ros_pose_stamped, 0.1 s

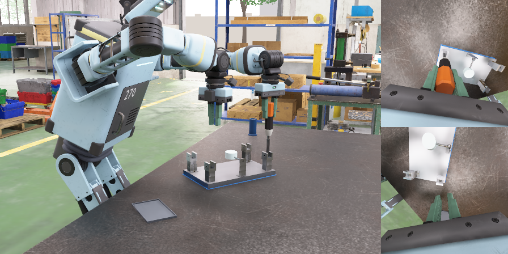R 470 -151 243, 0 0 -100, 94 -35 0, 15. L 637 46 240, 1 -1 -100, -69 -72 0, 30. Base. Camera 789 -1570 558, -27 94 -22, 96 28 0
right_pose: {position: {x: 0.4696, y: -0.1512, z: 0.2431}, orientation: {x: 0.822, y: 0.569, z: -0.003, w: 0.001}}
right_gripper: {position: 0.0154}
left_pose: {position: {x: 0.6368, y: 0.0463, z: 0.2396}, orientation: {x: 0.928, y: -0.372, z: 0.005, w: 0.002}}
left_gripper: {position: 0.0299}
base: {forward: 0.0000, left: 0.0000, turn_left: 0.000}

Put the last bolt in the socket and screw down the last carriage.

right_pose: {position: {x: 0.4694, y: -0.1513, z: 0.2431}, orientation: {x: 0.822, y: 0.569, z: -0.002, w: 0.001}}
left_pose: {position: {x: 0.6365, y: 0.0453, z: 0.2386}, orientation: {x: 0.928, y: -0.372, z: 0.006, w: 0.002}}
left_gripper: {position: 0.0000}
